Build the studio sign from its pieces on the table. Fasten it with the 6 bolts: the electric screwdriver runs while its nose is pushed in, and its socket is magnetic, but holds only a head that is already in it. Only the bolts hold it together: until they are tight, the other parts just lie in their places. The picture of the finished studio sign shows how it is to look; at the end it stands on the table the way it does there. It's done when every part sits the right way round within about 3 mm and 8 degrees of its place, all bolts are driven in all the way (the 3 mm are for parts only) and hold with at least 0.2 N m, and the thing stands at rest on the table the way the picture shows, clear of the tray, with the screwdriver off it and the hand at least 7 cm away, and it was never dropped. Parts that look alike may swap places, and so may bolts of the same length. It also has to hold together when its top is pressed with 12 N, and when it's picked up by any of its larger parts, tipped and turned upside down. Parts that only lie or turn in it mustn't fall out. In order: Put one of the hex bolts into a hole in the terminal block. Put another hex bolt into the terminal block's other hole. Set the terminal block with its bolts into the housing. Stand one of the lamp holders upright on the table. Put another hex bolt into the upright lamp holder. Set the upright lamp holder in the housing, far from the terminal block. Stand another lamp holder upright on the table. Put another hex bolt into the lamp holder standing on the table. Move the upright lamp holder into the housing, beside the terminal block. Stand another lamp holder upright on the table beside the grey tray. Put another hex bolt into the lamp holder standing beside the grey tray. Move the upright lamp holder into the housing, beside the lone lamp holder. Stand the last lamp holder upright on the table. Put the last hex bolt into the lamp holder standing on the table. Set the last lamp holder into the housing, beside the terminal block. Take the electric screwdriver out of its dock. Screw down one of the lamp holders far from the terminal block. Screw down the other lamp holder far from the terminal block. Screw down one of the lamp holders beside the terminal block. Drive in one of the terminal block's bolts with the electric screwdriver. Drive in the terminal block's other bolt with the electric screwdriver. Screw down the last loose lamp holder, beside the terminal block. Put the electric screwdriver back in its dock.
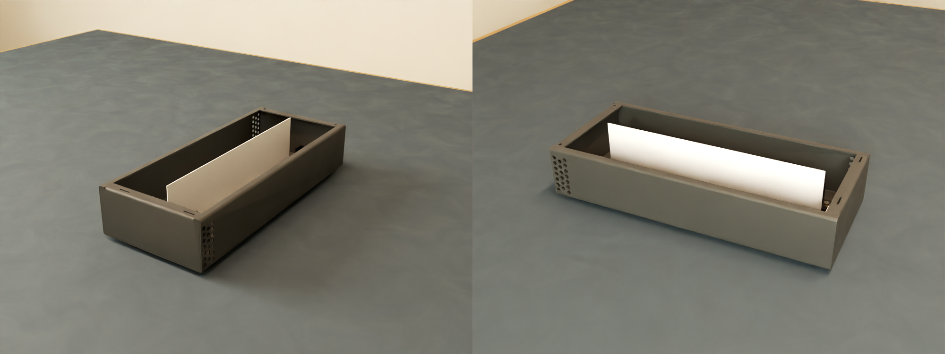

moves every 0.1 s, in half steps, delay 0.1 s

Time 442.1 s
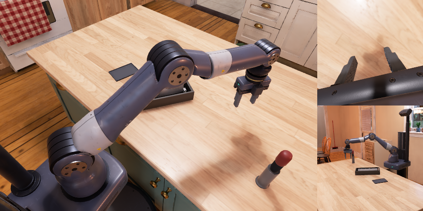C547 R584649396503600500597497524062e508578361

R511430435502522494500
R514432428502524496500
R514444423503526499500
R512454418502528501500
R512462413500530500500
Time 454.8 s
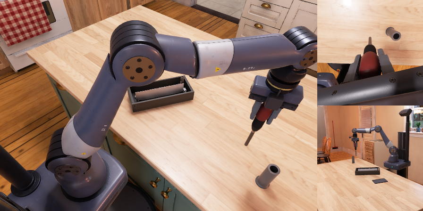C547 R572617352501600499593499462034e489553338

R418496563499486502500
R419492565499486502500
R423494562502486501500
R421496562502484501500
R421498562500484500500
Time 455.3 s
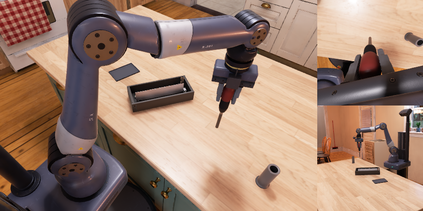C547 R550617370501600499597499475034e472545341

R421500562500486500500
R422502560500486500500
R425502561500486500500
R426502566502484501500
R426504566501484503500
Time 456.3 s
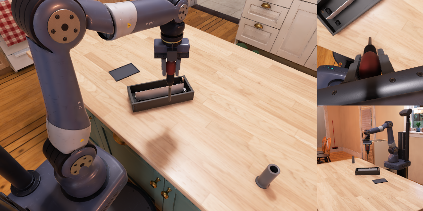C547 R508620404501600499600499503034e453540344

R423514562500484500500
R422516564502486501500
R421518566501486503500
R424522565499486502500
R429526558500486500500
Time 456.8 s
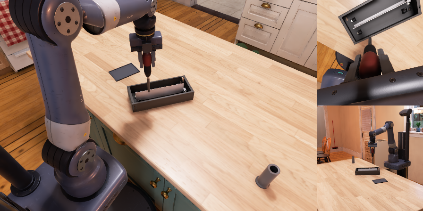C547 R486625422501600499598499518034e450541350

R437526549502488501500
R445524541502490501500
R460520531502492501500
R476514520500494500500
R490506509
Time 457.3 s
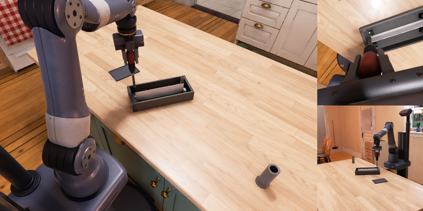C547 R470632435502600499596499528034e448544359

hold
hold
hold
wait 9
R502500496
R504506495
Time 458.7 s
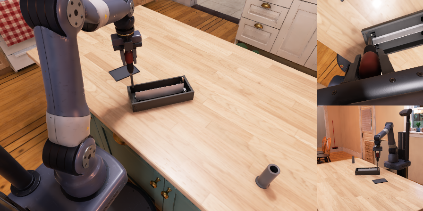C547 R469633437502600499596499529034e448544361

R509518495
R509530495
R507540494
R504540495
R502532496
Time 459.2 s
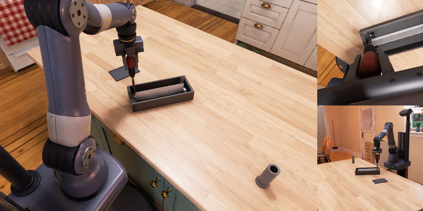C547 R470640436502600499596499529034e449545363

R501520498
R501508498
hold
hold
hold
hold
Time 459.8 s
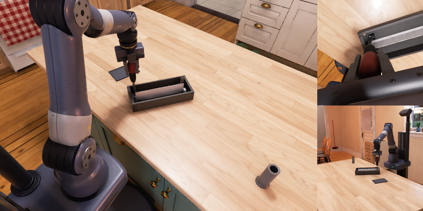C547 R471645436502600499596499529034e450546365

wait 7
R498500499
R498504499
R500504500
R501502498
R501502498
R501504498
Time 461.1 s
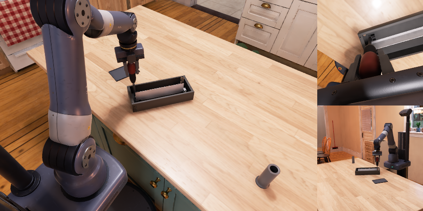C547 R470647436502600499596499529034e450546365

R499504497
R501498498
R499496497
R501498498
hold
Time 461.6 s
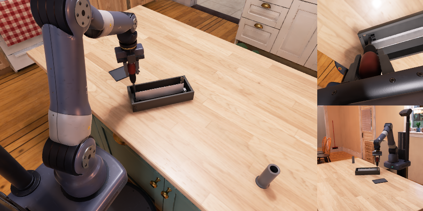C547 R470647436502600499596499529034e450546366

hold
hold
hold
R499500497
R499504497
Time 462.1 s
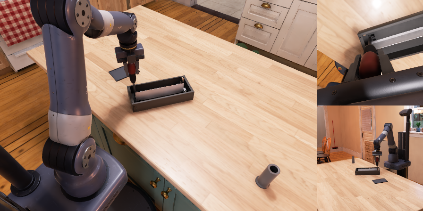C547 R470647436502600499596499529034e450546366

R499510497
hold
R501508498
hold
R501506498
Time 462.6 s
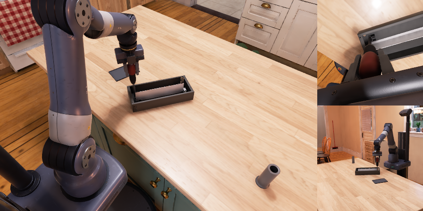C547 R470648436502600499596499529034e450546366

R501508498
hold
hold
hold
hold
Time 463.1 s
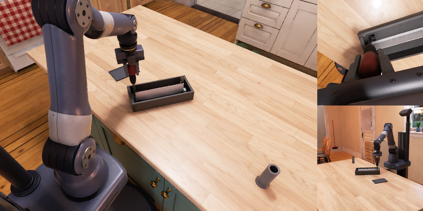C547 R470648436502600499596499529034e450547366

hold
R499506497
R499508497
hold
R501508498
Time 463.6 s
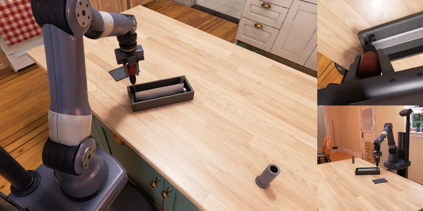C547 R470648436502600499596498529034e450546366

R501508498
R501508498
R501508498
hold
R501508498
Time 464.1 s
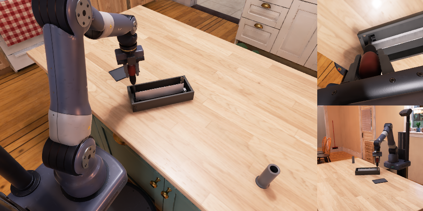C547 R470649436502600499596499529034e450547366

R501510498
hold
hold
hold
hold
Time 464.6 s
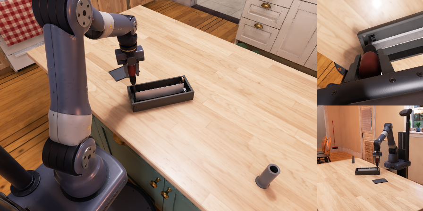C547 R470649436502600499596499529034e450547367

hold
hold
R501510498
hold
hold
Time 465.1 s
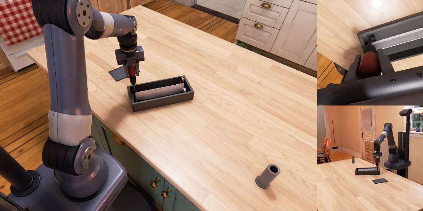C547 R470649436502600499596499529034e450547367

hold
hold
hold
hold
hold
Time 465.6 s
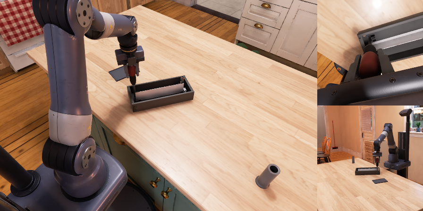C547 R470649436501600499595499530034e450547367

hold
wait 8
R499504497
R501496498
R501486498
R501476498
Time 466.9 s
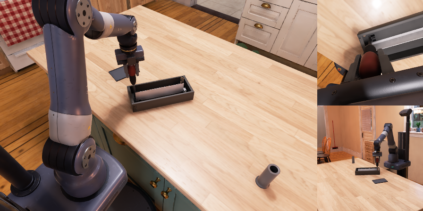C547 R470649436502600499596499529034e450547366

R501458498
R501440494
R502432486
R508440471
R514454458
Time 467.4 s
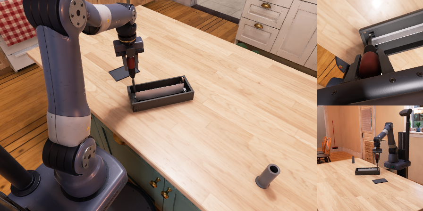C547 R470637435502600499596499529034e449544361

R517474446
R514494447
R510506461
R506508476
R503504488
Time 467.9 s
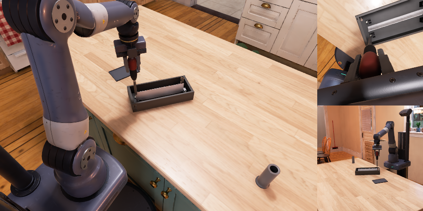C547 R474632423502600499596499529034e447541350

hold
hold
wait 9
R500500500
R499504502
R499512502
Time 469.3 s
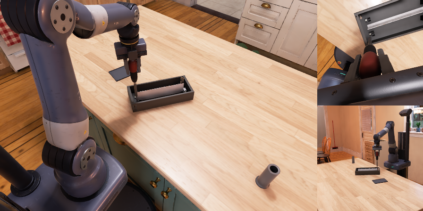C547 R474633422502600499596499529034e447540349

R498526499
R499536497
R500540496
R502536496
R501528498
